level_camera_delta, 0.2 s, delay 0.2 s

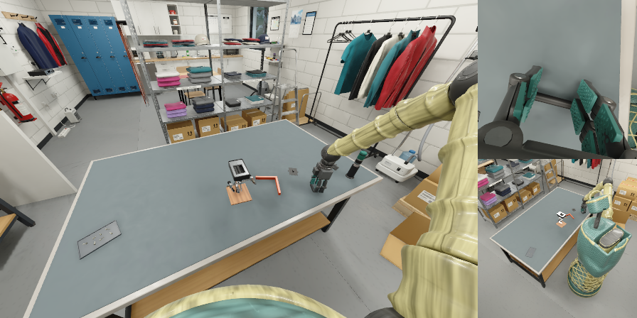R 447 685 623, 0 100 0, -4 0 -100, 52. Base. Head -9 38. Camera 711, 0 62 79, 100 0 0

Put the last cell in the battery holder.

R489469499500500499496 B500500500
